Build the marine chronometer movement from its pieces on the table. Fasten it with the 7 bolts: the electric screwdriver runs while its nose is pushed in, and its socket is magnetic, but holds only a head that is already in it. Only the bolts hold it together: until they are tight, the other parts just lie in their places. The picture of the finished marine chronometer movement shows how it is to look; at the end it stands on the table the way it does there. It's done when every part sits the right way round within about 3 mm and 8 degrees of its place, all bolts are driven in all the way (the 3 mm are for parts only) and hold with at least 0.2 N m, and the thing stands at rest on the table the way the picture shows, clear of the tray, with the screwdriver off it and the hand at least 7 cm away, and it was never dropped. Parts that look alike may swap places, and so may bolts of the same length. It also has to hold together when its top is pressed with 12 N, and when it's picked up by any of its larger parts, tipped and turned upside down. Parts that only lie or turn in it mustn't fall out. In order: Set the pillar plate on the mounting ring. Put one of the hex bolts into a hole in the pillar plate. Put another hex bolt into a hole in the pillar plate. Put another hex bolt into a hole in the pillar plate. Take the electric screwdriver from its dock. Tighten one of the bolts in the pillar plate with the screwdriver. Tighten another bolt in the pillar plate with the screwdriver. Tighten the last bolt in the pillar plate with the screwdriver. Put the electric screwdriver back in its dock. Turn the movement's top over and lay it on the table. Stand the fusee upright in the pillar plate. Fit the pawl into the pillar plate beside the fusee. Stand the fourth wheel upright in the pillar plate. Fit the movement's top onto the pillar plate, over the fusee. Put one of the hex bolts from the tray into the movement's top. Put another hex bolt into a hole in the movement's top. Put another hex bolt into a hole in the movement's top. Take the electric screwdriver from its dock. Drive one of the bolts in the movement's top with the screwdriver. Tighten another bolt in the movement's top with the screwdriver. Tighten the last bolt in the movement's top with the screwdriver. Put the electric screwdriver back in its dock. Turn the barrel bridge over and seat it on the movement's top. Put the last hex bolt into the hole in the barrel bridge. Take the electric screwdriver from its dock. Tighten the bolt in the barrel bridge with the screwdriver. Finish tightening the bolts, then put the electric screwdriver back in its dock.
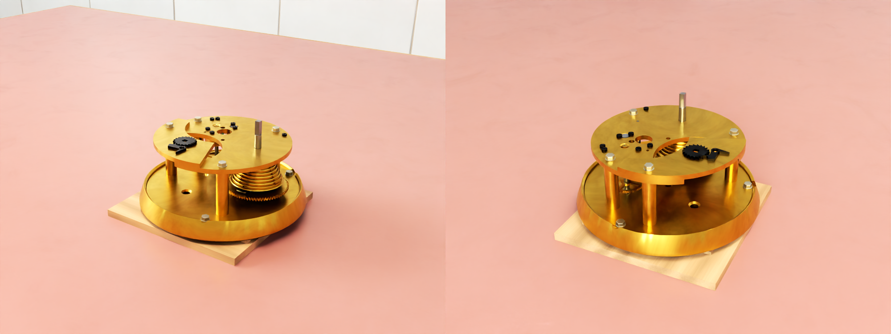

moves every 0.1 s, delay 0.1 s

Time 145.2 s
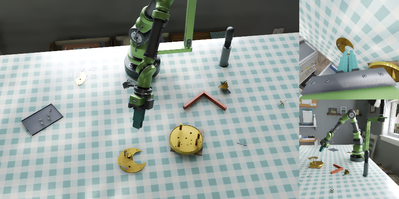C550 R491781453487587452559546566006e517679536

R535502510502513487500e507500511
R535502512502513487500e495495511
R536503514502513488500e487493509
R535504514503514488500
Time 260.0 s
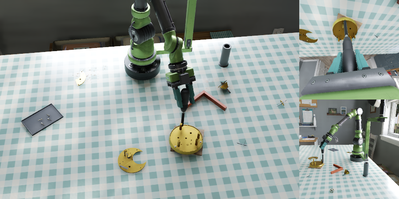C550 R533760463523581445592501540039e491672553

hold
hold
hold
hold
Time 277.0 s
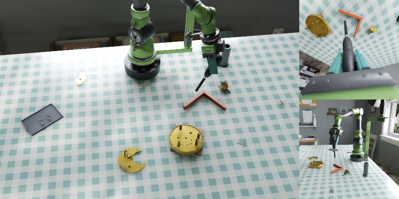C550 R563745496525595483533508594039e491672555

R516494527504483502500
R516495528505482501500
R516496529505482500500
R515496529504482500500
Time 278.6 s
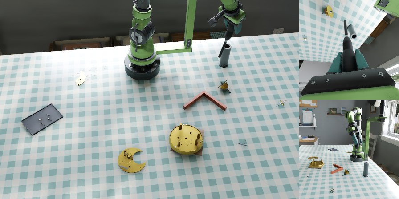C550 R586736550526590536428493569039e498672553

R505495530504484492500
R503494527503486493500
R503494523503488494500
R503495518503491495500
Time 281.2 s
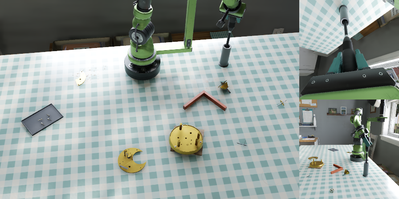C550 R588742567525582551410499544039e501673553

R500529500
R500530500
R500529499
R500524499
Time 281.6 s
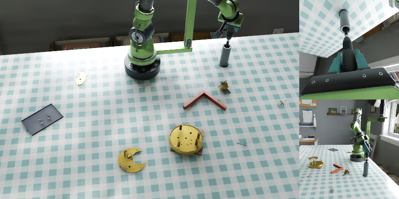C550 R589753567525582551410499544039e504673551

R500518500
R500511500
R500506500
R500502499
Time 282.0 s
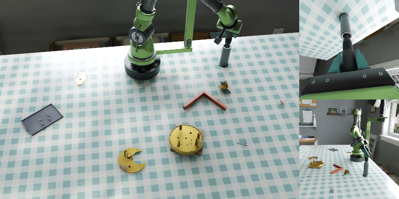C550 R589761567525582551410500544039e508674549

hold
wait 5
R500500500
R500501500
R500502500e500500496
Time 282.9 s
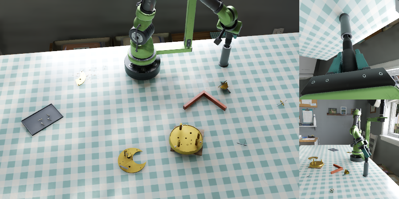C550 R589761567525582551410500544039e508674549

R500503500
R500504500
R500505501
R500506500
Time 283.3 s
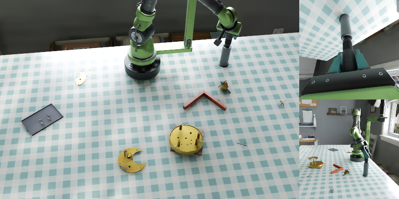C550 R589763567525582551410500544039e509675548

R500505500
R500504500
R500503500
R500501499500500499500
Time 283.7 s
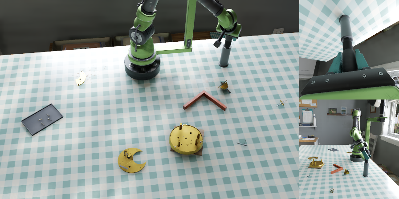C550 R589765567525582551410499544039e510675547

hold
hold
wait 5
R500501500500500500509
hold
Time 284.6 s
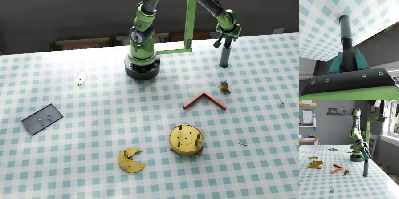C550 R589765567525582551410500544039e510675547

R501500499
hold
R500500500
hold
hold
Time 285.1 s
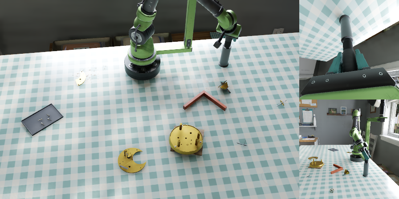C550 R589765567525582551410500544039e510675547

hold
R500500500500500500521
hold
hold
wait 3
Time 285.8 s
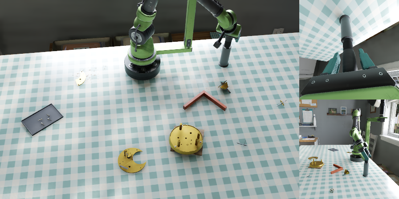C550 R589765567525582551410500544060e510675547

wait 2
R499499499
R498496497
R498492495
R497487493
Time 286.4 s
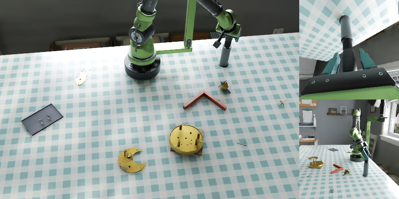C550 R588764566525582551410500544060e509675547

R495483490
R494480488
R495477488
R495478489
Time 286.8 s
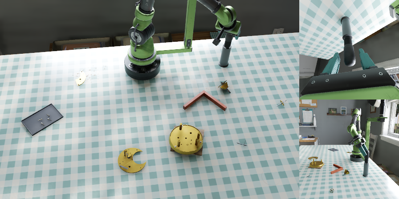C550 R586756561525582551410500544060e505674549

R494481490
R495485492
R497490496
R499495498
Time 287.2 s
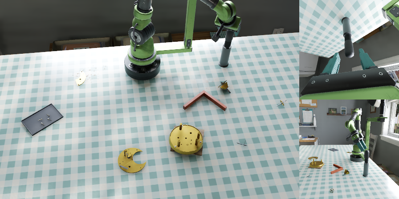C550 R584748557525582551410500544060e501673551

R500498499
hold
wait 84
R500500499500500500516
R499501495500502502500
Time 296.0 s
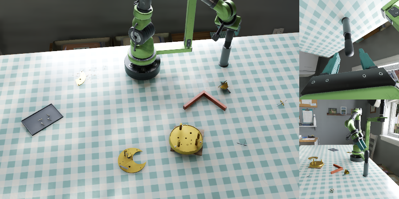C550 R584748557525582551410500544060e500673551

R498503489500504503500
R497506481500507505500
R496508473500510508500
R495510465500513510500
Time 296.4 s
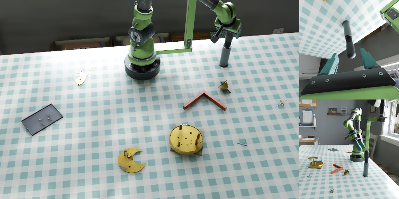C550 R583749552525583550413496550076e501673550

R493512460500515510500
R491513458500516510500
R490513457500516510500
R488513457499516510500
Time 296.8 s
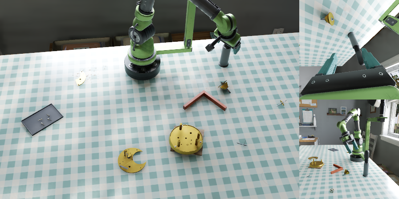C550 R580755533522587544430482569076e506674543

R486513458499516510500
R484512459499516509500
R483512459499516509500
R482512458499516509500
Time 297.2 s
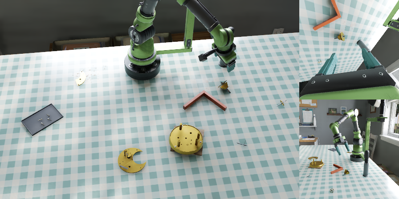C550 R574759517519590539449475582076e508676539

R481512458499517509500
R479513458499517508500
R477513458499517508500
R476512459498517508500
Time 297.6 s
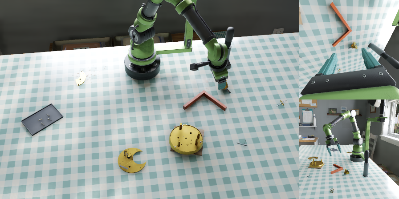C550 R566765499517593534475471592076e510678532

R474511460498517508500e506507487
R471512461498517507500
R469513462498517507500
R468512463498517507500
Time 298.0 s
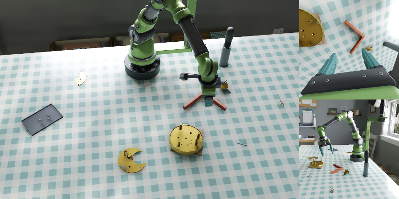C550 R555770481514595528503472596076e512681526

R468510464498517506500
R466510464498518506500
R464510465497518506500
R462511467497517506500
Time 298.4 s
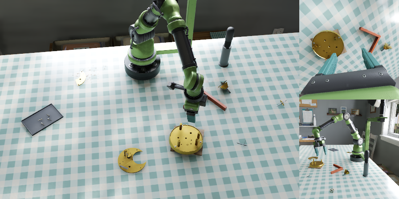C550 R538775463510597521534477591076e512686517

R460512468497517506500
R458513469497518505500
R457513470497518505500e497512483
R457513470497518505500
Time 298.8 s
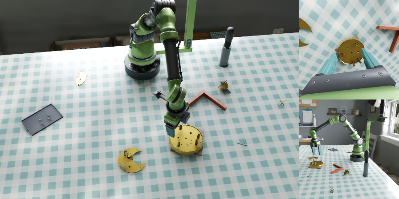C550 R520781449507599515559484579076e510691509

R457512471496518504500
R455512473496518504500
R455512476496518504500
R454511478496518503500
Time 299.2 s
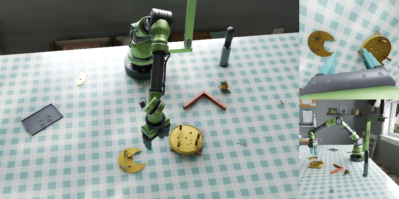C550 R504786438504599509577491563076e507696503

R454509480496517503500
R458509484497516503500
R465508488497513502500
R475505492497509501500e495507493
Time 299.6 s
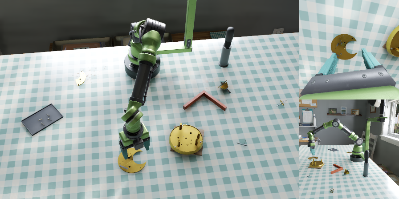C550 R484790429501600504591497541076e501702496

R484503496498506501500
R493502498
R498501499
hold
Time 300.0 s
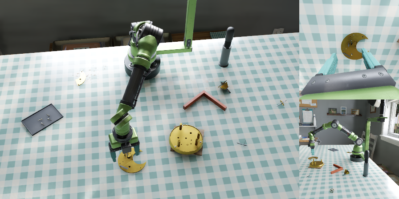C550 R476792427500600501595500532076e500704494

hold
hold
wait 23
R500501500
R500504501
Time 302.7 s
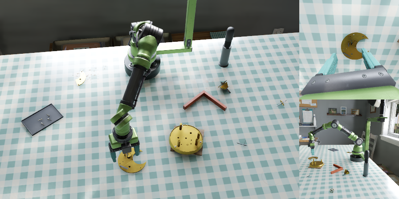C550 R477792427500600501595500532076e500704494

R500507501
R500510500
R500512500500501500500
R500514501
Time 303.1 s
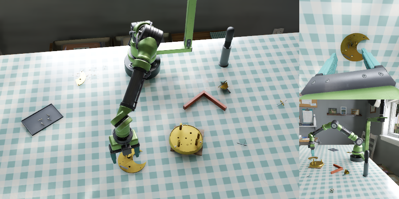C550 R477796427500600501595500532076e500705493

R500514500
R500512500
R501509500499500500500
R500507500
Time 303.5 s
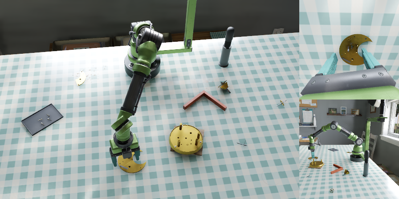C550 R477801427500600500595500531076e500707492

R500505499
R500504499
hold
R500501500
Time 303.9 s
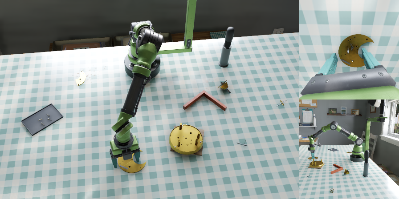C550 R477803427500600500595500531076e500708491

R500500500500500500460
R500500500500500500460
R500500500500500500460
hold
R500500500500500500460
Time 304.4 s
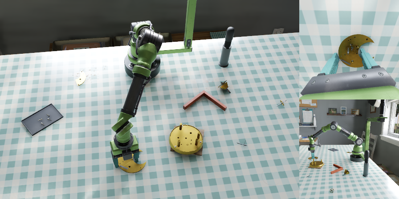C550 R477803427500600500595500531064e500708491

R499500500500500500490
R499500500500500500490
R500500500500500500490
R500500500
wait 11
R500499500
R500497500
R501493500
R503487501
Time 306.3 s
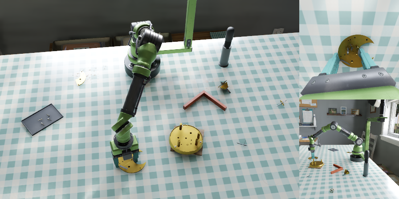C550 R477802427500600500595500531064e500708491

R507481502500499500500
R515478503500498500500
R523477505500498500500
R531478508500497500500
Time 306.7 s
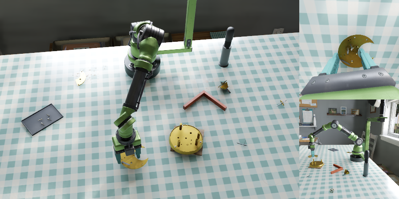C550 R480796428500600500594500533064e501704494

R538480510501496500500
R541483513501495500500
R542485515500495500500
R543488517500495500500e519488520
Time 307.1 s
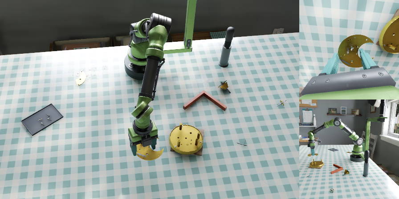C550 R498786433500600500592500539064e510695504

R544491518500495500500
R544494519500495500500
R542496519500495500500
R536498517501496500500
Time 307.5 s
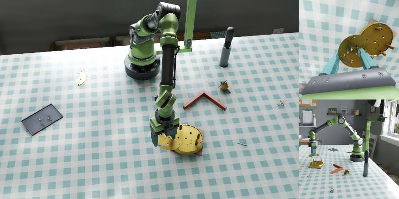C550 R515783440500600499589501545064e515692511

R529500515501497500500
R521501511500498500500
R514501507500498500500
R507500503
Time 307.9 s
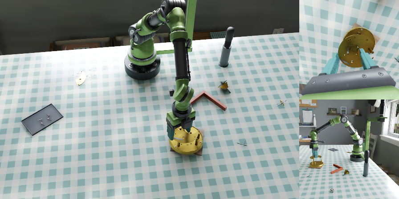C550 R528783447499600500587501550064e520690516

hold
R500499500
hold
hold
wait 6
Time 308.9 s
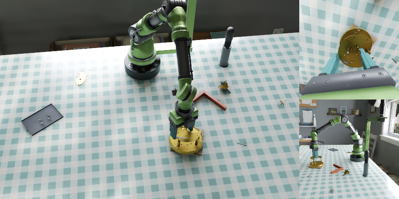C550 R529783447499600500586501550064e520690516

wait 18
R500500500
R500502500
R500505499
R500507499500499500500
R500508499
R500508500500499500500
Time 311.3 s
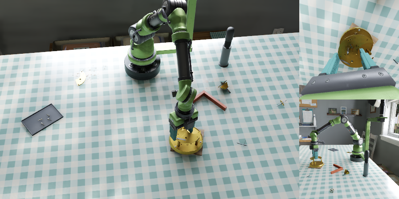C550 R529785447499600500586501551064e520691515

R500507500
R500504500
R500502500
R500501500
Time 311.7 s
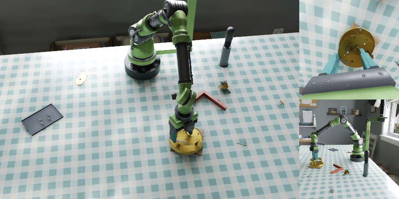C550 R529788447499600500586501552064e521692514

R500501500
hold
hold
hold
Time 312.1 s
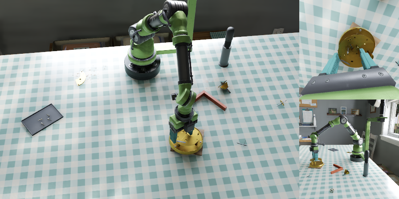C550 R530789447499600500586501552064e521692514

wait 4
R500499500500500500509
hold
R500500500500500500514
R500500500500500500512
hold
hold
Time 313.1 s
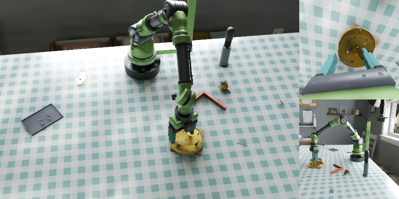C550 R530789447499600500586501552077e521692514

hold
R500498500
R500493500
R500487501
R500483500
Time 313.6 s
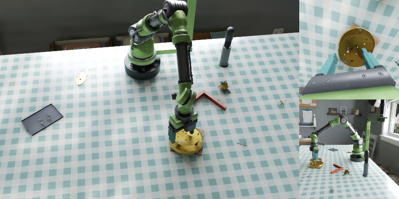C550 R529787447499600500586501551076e520691515

R500482500
R501483500
R500486500
R500491500
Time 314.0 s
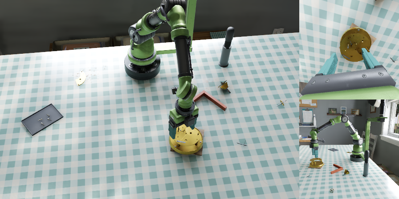C550 R530780447499600500586501551076e519689517

hold
hold
hold
hold
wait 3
